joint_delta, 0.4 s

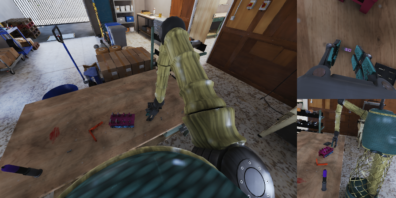R joints 115 16 -5 116 100 -19 -7, 587 -278 795, 12 34 -93, 94 -34 0, 44. Torso joints 764. Base. Head -27 47. Camera 121 -36 1612, 61 -31 -73, -45 -89 0

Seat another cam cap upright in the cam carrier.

R499399513492599669502500 T498 B500500500
